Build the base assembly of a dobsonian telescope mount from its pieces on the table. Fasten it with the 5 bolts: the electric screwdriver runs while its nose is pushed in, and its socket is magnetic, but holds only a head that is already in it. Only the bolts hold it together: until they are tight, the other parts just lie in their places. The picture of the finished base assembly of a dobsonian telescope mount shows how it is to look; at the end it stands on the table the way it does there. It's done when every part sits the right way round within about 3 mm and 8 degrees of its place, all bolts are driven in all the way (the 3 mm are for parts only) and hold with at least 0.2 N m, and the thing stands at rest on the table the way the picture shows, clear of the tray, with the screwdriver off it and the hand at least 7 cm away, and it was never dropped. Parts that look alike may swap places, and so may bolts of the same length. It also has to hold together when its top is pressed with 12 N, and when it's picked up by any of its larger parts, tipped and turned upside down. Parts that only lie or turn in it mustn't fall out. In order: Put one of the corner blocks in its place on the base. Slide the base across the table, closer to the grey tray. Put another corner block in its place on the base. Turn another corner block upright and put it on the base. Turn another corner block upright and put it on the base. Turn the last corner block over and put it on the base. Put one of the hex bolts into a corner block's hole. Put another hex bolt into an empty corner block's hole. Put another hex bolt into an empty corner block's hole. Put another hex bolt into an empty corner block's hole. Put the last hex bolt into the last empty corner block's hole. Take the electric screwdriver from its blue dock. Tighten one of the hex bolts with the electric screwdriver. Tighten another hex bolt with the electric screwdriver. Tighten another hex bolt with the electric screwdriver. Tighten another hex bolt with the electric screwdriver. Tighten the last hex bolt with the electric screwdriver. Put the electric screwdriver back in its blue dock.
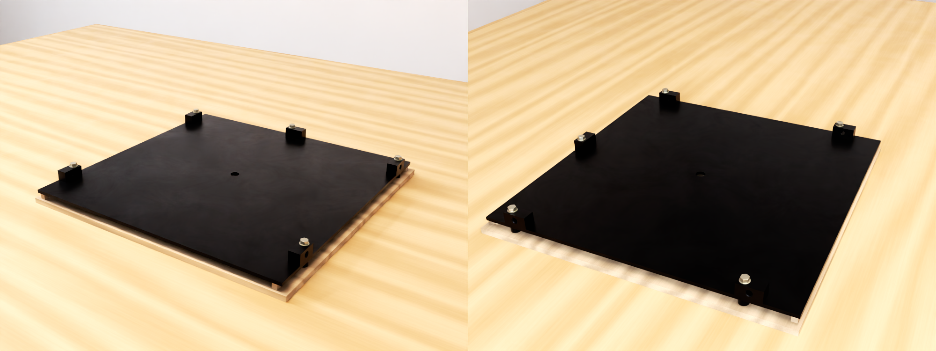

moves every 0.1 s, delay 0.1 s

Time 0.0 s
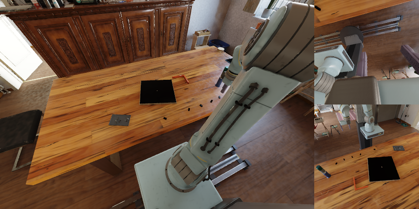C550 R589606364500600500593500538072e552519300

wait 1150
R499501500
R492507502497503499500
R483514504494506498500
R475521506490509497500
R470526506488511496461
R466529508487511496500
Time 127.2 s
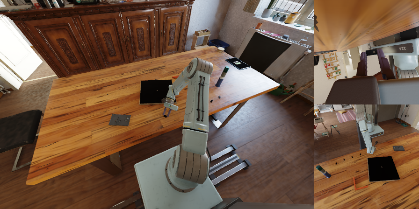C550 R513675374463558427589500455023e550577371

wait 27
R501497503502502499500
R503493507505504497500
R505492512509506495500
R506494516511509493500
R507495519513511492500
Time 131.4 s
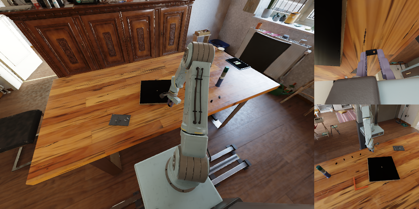C550 R523670397478596484560500420023e539554360

R510499518508510486500
R510499517508510485500
R510499517508511485500
R510499517507511485500
R510499517506511485500
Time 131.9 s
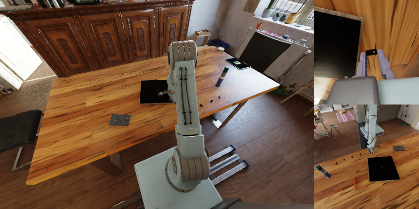C550 R528670406500600500544500410023e522553359

R509499517506511485500
R510499517505511484500
R510500517504510484500
R510501517504510484500
R510502516504511484500
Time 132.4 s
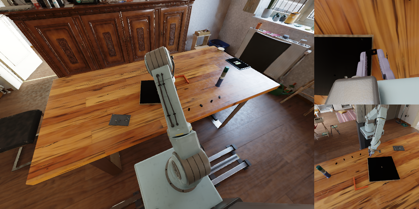C550 R534669416531595507523500403023e500561360

R509503515503511484500
R508504513502509486500e476534506
R506507510501506489500
R504506506500504493500
hold
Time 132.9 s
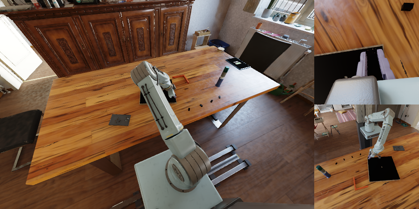C550 R539671423556583504506501400023e485578363

hold
hold
hold
hold
R501500500
hold
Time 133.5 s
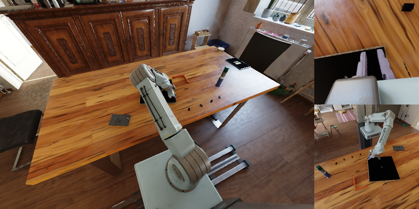C550 R539672424558582503505500400023e484580363

hold
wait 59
R500505500
R500513499
R500516499
R500514499
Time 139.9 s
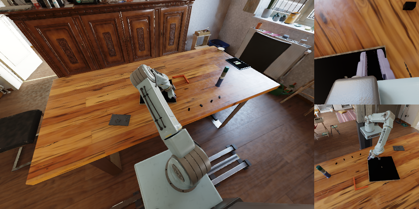C550 R539674424558582503505500400023e484582364

R500510500
R500506500
R500503500
R500504500
hold
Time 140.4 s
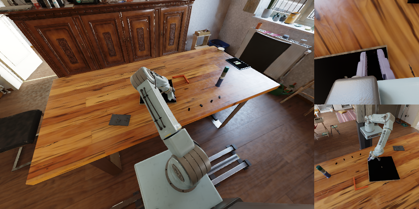C550 R539679424558582503505500400023e483585365

hold
hold
R500501500
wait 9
R500501500500500501514
R500501500500500501504
R500501500500500500508
R500500500
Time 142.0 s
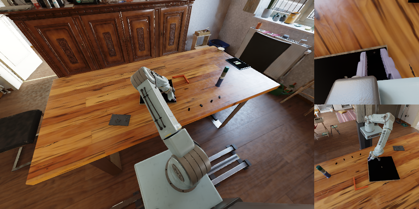C550 R539679424557582503505500400033e484585365

R500500501
R500496502
R500492502
R500487501
R499485501
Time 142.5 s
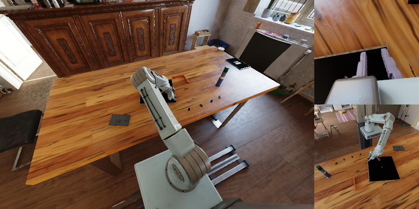C550 R539677424558582503505500400032e484585365

R499489500
R500495500
hold
hold
hold
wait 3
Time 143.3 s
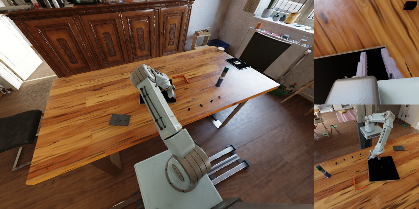C550 R539673424557582503505500400032e484581364

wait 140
R499498502500502501500
R497494506500505504500
R494491510500507507500
R492491514500511510500
R490493518501513512500
R491495520502514512500
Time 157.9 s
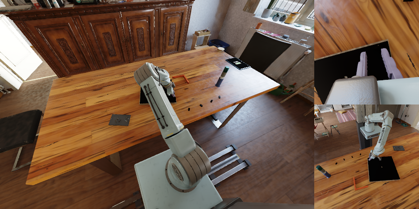C550 R536670428549587497494500400032e490580366

R490496519502514513540
R490498520503514513500
R490498520503514513500
R489499520504514513500
R489499521505514512500
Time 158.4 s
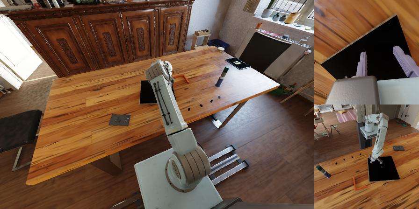C550 R531668439526596491468500405064e502583372

R489499520506514512500
R488500521506514512500
R489500521507514511500
R489500522507514511500
R489500521508513510500
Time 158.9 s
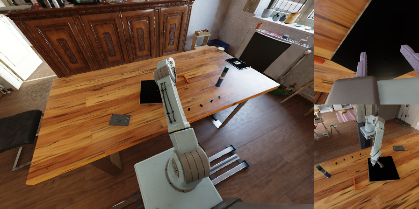C550 R525667450503600498444500417072e511588376

R490501521509513510500
R489501522509514510500
R491501523509514509500
R491502523510514508500
R490501523511514508500
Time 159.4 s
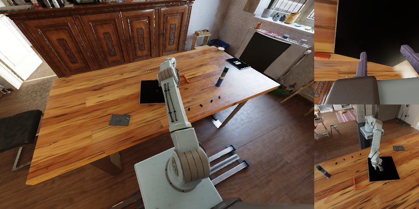C550 R519667462487598515424499434072e515593378

R491501523511514508500
R492501523512514507500
R492501523512514506500
R491501523512514505500
R492503523513514504500
